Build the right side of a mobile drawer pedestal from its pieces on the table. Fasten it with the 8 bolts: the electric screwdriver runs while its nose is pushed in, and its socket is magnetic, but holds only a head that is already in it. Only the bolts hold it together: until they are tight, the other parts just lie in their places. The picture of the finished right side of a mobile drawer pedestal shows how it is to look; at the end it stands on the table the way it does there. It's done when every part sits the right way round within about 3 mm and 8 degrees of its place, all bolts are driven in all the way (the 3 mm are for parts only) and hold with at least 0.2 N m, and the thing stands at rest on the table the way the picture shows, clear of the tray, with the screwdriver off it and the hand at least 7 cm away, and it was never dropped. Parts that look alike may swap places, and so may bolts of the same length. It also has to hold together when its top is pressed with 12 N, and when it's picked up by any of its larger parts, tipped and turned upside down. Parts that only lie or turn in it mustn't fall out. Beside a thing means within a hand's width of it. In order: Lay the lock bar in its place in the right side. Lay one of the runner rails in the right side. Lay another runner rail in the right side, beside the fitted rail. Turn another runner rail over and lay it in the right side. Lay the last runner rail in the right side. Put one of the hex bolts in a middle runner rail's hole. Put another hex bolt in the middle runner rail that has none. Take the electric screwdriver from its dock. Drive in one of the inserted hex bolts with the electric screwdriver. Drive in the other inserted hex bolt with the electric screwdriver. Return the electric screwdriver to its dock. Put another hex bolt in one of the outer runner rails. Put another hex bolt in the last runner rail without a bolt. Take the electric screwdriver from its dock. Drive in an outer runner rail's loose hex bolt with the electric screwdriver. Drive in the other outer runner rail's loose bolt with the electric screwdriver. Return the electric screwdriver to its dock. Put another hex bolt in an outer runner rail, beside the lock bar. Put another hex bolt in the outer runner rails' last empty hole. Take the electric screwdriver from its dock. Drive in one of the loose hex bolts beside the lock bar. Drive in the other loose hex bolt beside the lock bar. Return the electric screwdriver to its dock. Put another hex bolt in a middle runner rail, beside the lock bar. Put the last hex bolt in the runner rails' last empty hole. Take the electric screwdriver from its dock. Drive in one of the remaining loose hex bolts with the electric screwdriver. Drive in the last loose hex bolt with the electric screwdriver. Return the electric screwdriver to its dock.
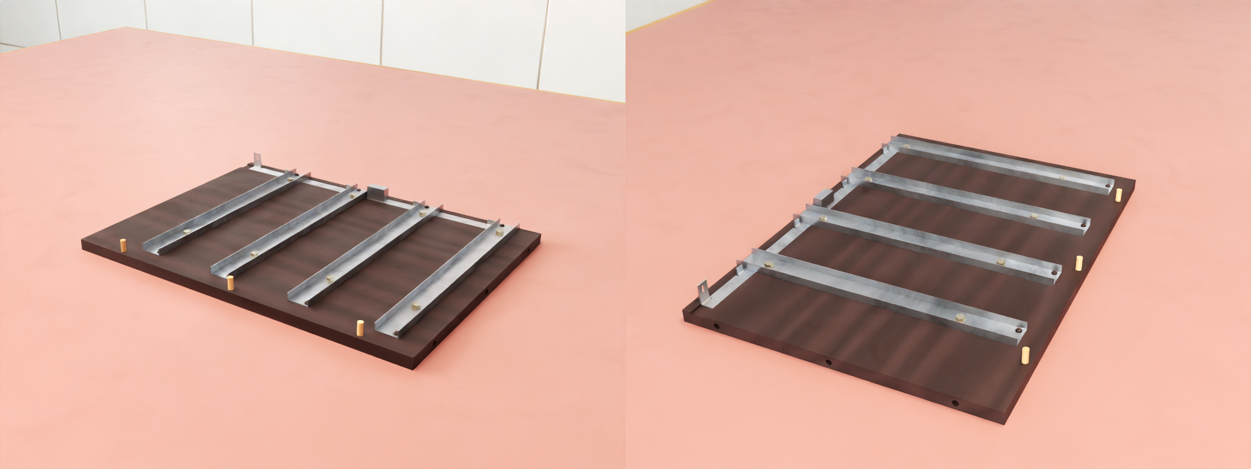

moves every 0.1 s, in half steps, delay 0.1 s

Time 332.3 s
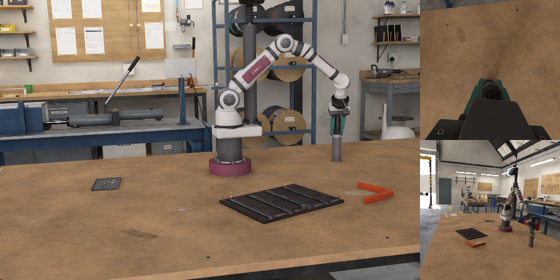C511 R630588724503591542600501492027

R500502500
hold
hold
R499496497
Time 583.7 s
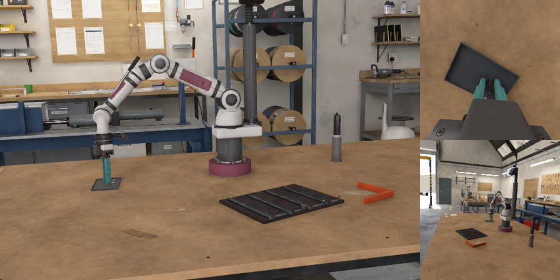C511 R397616655500600499447501585020

hold
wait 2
R500498500
R500494500
R500488500
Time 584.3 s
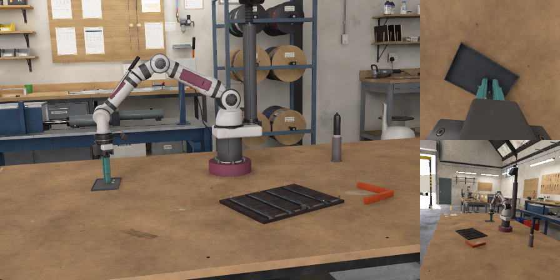C511 R397615655500600499447501585011

R500486500
R500490500
hold
R500498500
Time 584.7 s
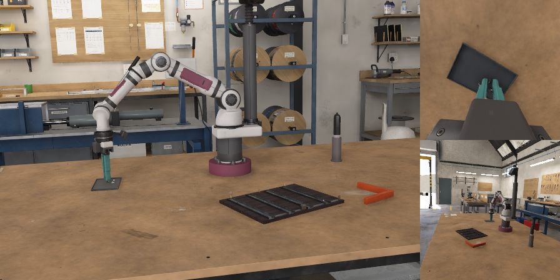C511 R397613655500600499447501585011

hold
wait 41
R502500501499500504500
R504500501495500509500
R509500505493500514500
